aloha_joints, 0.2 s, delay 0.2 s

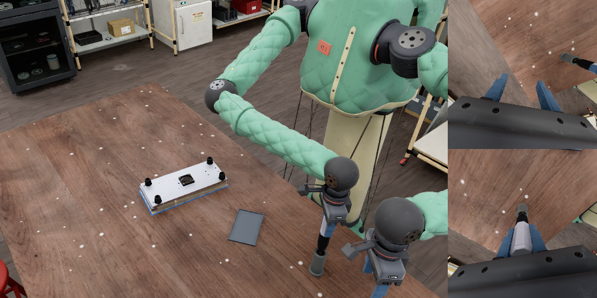R joints 74 -11 -88 83 -107 93 -49, 590 404 207, 0 0 -100, -61 -80 0, 29. L joints 58 76 -57 102 -97 94 -17, 699 609 293, 0 0 -100, -64 -77 0, 60. Torso joints 757. Base. Camera 1261 791 1061, -48 -62 -62, -79 61 0
[1.019, 1.333, -0.988, 1.774, -1.693, 1.634, -0.299, 0.55, 1.294, -0.189, -1.534, 1.457, -1.863, 1.622, -0.857, 0.27, 0.757, 0.000, 0.000, 0.000]

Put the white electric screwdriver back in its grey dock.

[1.019, 1.333, -0.988, 1.774, -1.693, 1.634, -0.299, 0.55, 1.272, -0.189, -1.552, 1.445, -1.884, 1.602, -0.864, 0.17, 0.757, 0.000, 0.000, 0.000]
